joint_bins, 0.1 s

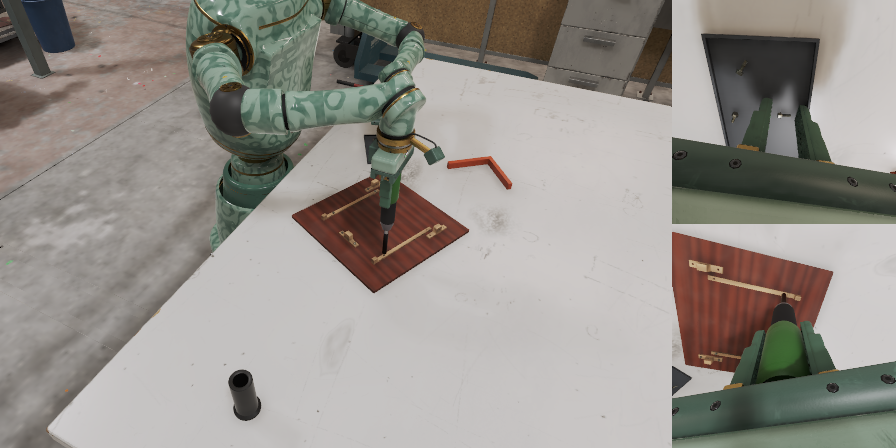R joints 114 51 -94 79 135 -117 67, 588 -357 188, 0 0 -100, -1 -100 0, 36. L joints 81 27 -85 112 107 -112 47, 435 71 15, -1 0 -100, 96 29 -1, 27. Torso joints 215. Base. Camera 815 -1074 792, -32 66 -68, 90 44 0

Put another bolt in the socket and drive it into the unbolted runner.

128 128 128 128 128 128 128 2 128 128 128 128 128 128 128 65 128 128 128 128
